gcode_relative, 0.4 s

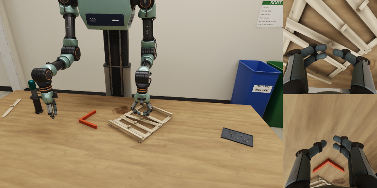R 458 -228 69, -3 1 -100, -90 -43 2, 16, tips 0 -17 145, 12 16 147, -12 16 147. L 344 253 41, 1 0 -100, 5 -100 0, 13, tips 0 15 130, 12 -15 130, -12 -15 130. Base. Camera 1240 361 605, -90 -11 -43, -13 99 1

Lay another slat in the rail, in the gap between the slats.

T1 G91 G1 X0.0 Y0.0 Z0.0 A0.0 B0.0 C0.0 S16.8
T2 G91 G1 X0.6 Y0.2 Z-3.9 A0.0 B0.0 C0.0 S12.6
